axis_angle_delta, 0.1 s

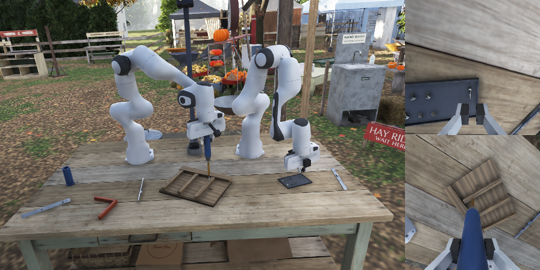R 423 82 268, 0 1 -100, 50 -87 0, 32. L 373 582 46, -4 12 -99, -29 95 12, 9. Camera 1645 69 798, -93 -1 -38, 1 100 -5

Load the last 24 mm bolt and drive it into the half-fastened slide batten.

right position: 0.0 0.0 0.1; gripper: 0.0
left position: 0.0 0.0 0.0; gripper: 1.0
